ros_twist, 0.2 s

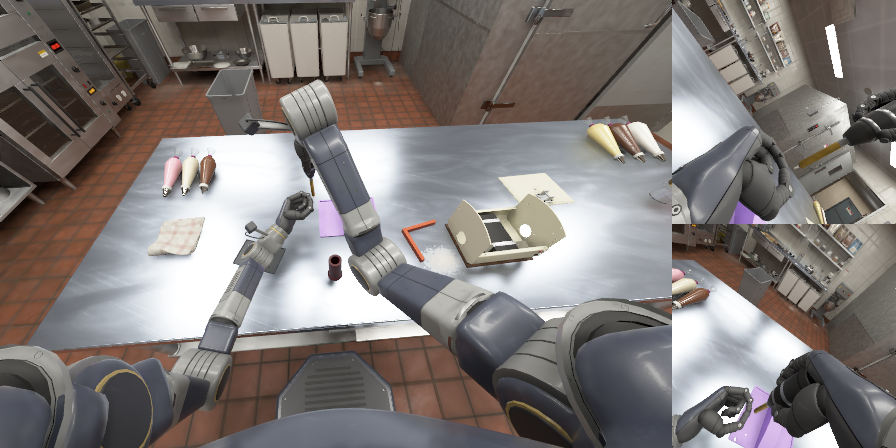R 571 34 306, 7 4 -100, 100 0 7, 26, tips 14 28 123, 23 68 125, 6 71 125, -10 43 56, -21 42 51. L 582 26 161, 18 -95 24, -98 -19 -4, 0, tips 18 -40 106, 20 -50 107, 7 -43 68, -10 -42 60, -21 -40 54. Base. Camera 108 -5 673, 59 -4 -80, -7 -100 0

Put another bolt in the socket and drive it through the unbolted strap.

right_twist: {linear: {x: 0.000, y: 0.000, z: 0.000}, angular: {x: 0.00, y: 0.00, z: 0.00}}
right_gripper: {position: 0.012}
right_thumb: {thumb_x: 0.000, thumb_y: 0.000, thumb_z: 0.000}
right_index: {index_x: 0.000, index_y: 0.000, index_z: 0.000}
right_middle: {middle_x: 0.000, middle_y: 0.000, middle_z: 0.000}
right_ring: {ring_x: 0.000, ring_y: 0.000, ring_z: 0.000}
right_little: {little_x: 0.000, little_y: 0.000, little_z: 0.000}
left_twist: {linear: {x: 0.000, y: 0.000, z: 0.000}, angular: {x: 0.00, y: 0.00, z: 0.00}}
left_gripper: {position: 0.000}
left_thumb: {thumb_x: 0.000, thumb_y: 0.000, thumb_z: 0.000}
left_index: {index_x: 0.000, index_y: 0.000, index_z: 0.000}
left_middle: {middle_x: 0.000, middle_y: 0.000, middle_z: 0.000}
left_ring: {ring_x: 0.000, ring_y: 0.000, ring_z: 0.000}
left_little: {little_x: 0.000, little_y: 0.000, little_z: 0.000}
cmd_vel: {linear: {x: 0.000, y: 0.000}, angular: {z: 0.00}}
